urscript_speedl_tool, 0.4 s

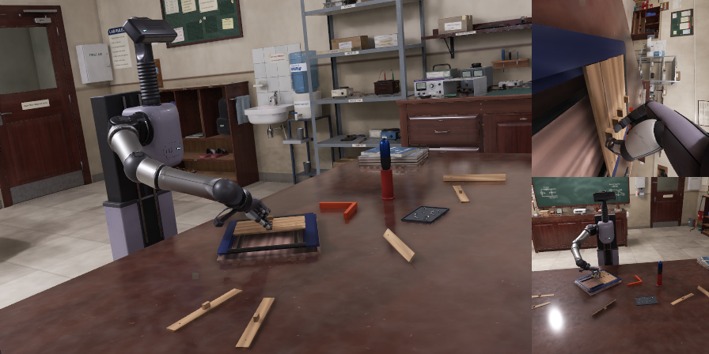R -48 485 1629, 61 79 2, 6 -7 100, 5, tips 12 27 104, 13 52 105, 6 36 57, -8 34 52. Base. Camera 526, -2 20 98, 99 11 0

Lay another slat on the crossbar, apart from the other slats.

speedl(in_tool([-0.026, 0.005, -0.077, 0.00, 0.00, 0.00]), a=5)
rq_move(234)
set_thumb([0.000, 0.000, 0.000])
set_index([0.000, 0.000, 0.000])
set_middle([0.000, -0.002, 0.008])
set_ring([0.000, 0.000, 0.003])
set_base([0.000, 0.000, 0.000])
